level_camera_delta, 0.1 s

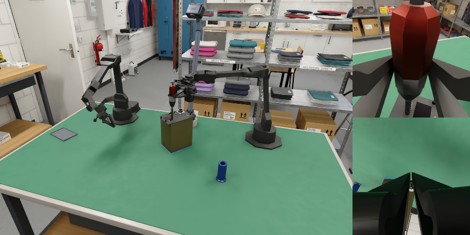R -348 624 1130, 63 78 -6, -25 27 93, 2. L -18 425 1074, -63 28 -72, -76 -2 65, 33. Camera 1507, 0 45 89, 100 0 0

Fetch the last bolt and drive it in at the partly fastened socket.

R540488496502503490498 L500500500500500500490
